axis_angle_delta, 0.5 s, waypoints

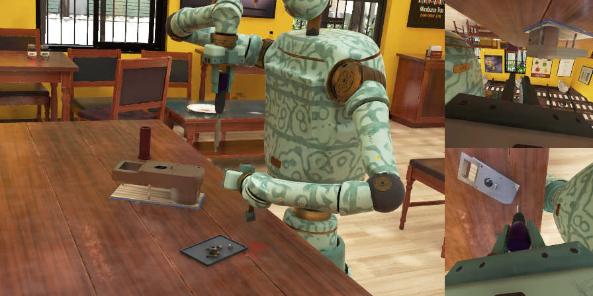R 338 -35 1116, 0 0 -100, -98 -18 0, 35. L 335 76 894, -10 -98 -16, 98 -13 17, 17. Base. Camera 1017 1432 1423, -41 -87 -29, -91 41 8

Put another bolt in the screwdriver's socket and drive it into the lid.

right position: 3.7 -5.5 -1.1; rotation: 0.01 0.00 -1.00 33.6; gripper: 2.5
left position: 4.1 5.8 -0.6; rotation: 0.59 -0.74 -0.32 34.0; gripper: 0.9
base: 0.0 0.0 0.0
